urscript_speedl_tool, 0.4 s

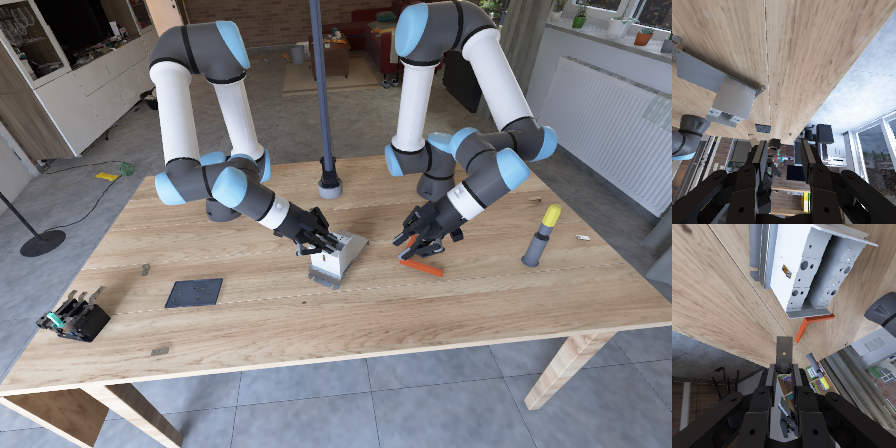R -51 553 580, 68 72 11, 26 -38 89, 17. L 132 541 546, -72 69 -6, 17 9 -98, 38. Camera 760, -4 65 76, 100 6 0

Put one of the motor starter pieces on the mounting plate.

speedl(in_tool([0.065, 0.015, -0.002, 0.15, 0.36, 1.23]), a=5) # right
rq_move(255) # right
speedl(in_tool([0.142, 0.074, -0.172, -0.05, 0.24, -0.35]), a=5) # left
rq_move(143) # left
